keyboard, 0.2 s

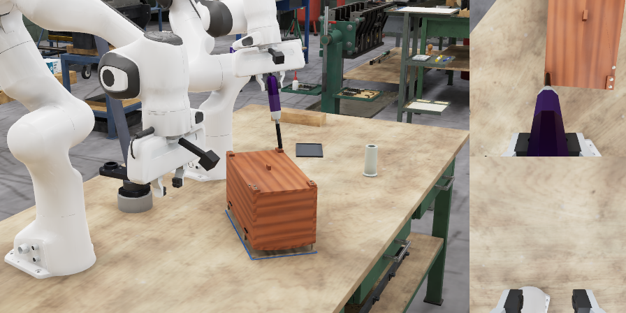R -128 458 1205, 0 100 0, -52 0 -86, 43. L 99 403 1830, 15 96 -24, -96 8 -28, 28. Camera 757, 0 32 95, 100 1 0

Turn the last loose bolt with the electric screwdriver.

L> x28
